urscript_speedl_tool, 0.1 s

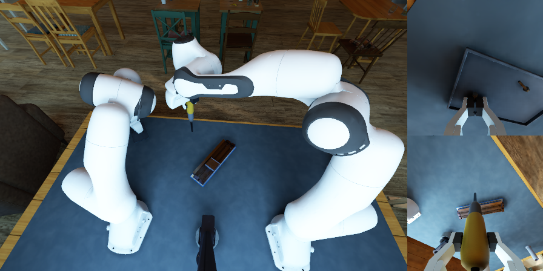R -63 550 577, 0 100 0, 79 0 61, 34. L -455 888 707, 0 100 0, 74 0 -67, 2. Camera 904, 0 81 59, 100 0 0

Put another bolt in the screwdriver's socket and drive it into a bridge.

speedl(in_tool([0.000, 0.000, 0.000, 0.00, 0.00, 0.00]), a=5) # right
rq_move(255) # right
speedl(in_tool([0.000, 0.001, -0.007, 0.00, 0.00, 0.00]), a=5) # left
rq_move(254) # left
